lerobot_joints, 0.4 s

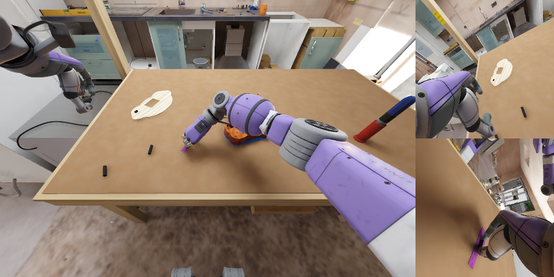R joints 96 9 -79 48 119 -70 -133, 558 80 776, 27 48 -84, -83 56 5, 6, tips 14 31 124, 16 60 126, 6 44 65, -10 41 58. L joints 112 71 -61 127 64 -98 68, 479 290 1033, 0 0 -100, -94 -35 0, 30, tips 16 -15 107, 16 -78 108, 6 -44 74, -10 -40 66. Torso joints 372. Base. Head 0 50. Camera 181 0 1247, 64 0 -77, 0 -100 0
{"right_j1.pos": 96.0, "right_j2.pos": 9.2, "right_j3.pos": -79.1, "right_j4.pos": 47.9, "right_j5.pos": 119.0, "right_j6.pos": -69.7, "right_j7.pos": -133.2, "right_grip.pos": 6, "right_thumb_x.pos": 14.3, "right_thumb_y.pos": 31.5, "right_thumb_z.pos": 124.1, "right_index_x.pos": 15.7, "right_index_y.pos": 60.0, "right_index_z.pos": 125.6, "right_middle_x.pos": 6.5, "right_middle_y.pos": 44.0, "right_middle_z.pos": 65.5, "right_ring_x.pos": -9.8, "right_ring_y.pos": 41.2, "right_ring_z.pos": 58.1, "left_j1.pos": 112.1, "left_j2.pos": 70.7, "left_j3.pos": -60.6, "left_j4.pos": 126.5, "left_j5.pos": 64.4, "left_j6.pos": -97.5, "left_j7.pos": 68.5, "left_grip.pos": 32, "left_thumb_x.pos": 15.6, "left_thumb_y.pos": -15.5, "left_thumb_z.pos": 107.4, "left_index_x.pos": 15.9, "left_index_y.pos": -78.1, "left_index_z.pos": 107.6, "left_middle_x.pos": 6.3, "left_middle_y.pos": -43.6, "left_middle_z.pos": 74.1, "left_ring_x.pos": -10.0, "left_ring_y.pos": -40.3, "left_ring_z.pos": 65.5, "t1.pos": 372.4, "forward.pos": 0.0, "left.pos": 0.0, "turn_left.pos": 0.0, "pan.pos": 0.0, "tilt.pos": 49.9}

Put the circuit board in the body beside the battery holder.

{"right_j1.pos": 97.4, "right_j2.pos": 9.9, "right_j3.pos": -81.1, "right_j4.pos": 49.2, "right_j5.pos": 121.0, "right_j6.pos": -68.9, "right_j7.pos": -132.6, "right_grip.pos": 0, "right_thumb_x.pos": 16.2, "right_thumb_y.pos": 38.5, "right_thumb_z.pos": 122.2, "right_index_x.pos": 16.7, "right_index_y.pos": 53.0, "right_index_z.pos": 123.7, "right_middle_x.pos": 6.4, "right_middle_y.pos": 44.4, "right_middle_z.pos": 64.8, "right_ring_x.pos": -9.8, "right_ring_y.pos": 41.3, "right_ring_z.pos": 58.0, "left_j1.pos": 112.1, "left_j2.pos": 70.7, "left_j3.pos": -60.6, "left_j4.pos": 126.6, "left_j5.pos": 64.4, "left_j6.pos": -97.6, "left_j7.pos": 68.5, "left_grip.pos": 31, "left_thumb_x.pos": 15.6, "left_thumb_y.pos": -15.4, "left_thumb_z.pos": 107.4, "left_index_x.pos": 15.6, "left_index_y.pos": -78.2, "left_index_z.pos": 107.6, "left_middle_x.pos": 6.3, "left_middle_y.pos": -43.6, "left_middle_z.pos": 74.2, "left_ring_x.pos": -10.1, "left_ring_y.pos": -40.3, "left_ring_z.pos": 65.6, "t1.pos": 372.1, "forward.pos": 0.1, "left.pos": -0.2, "turn_left.pos": 0.0, "pan.pos": 0.0, "tilt.pos": 49.9}
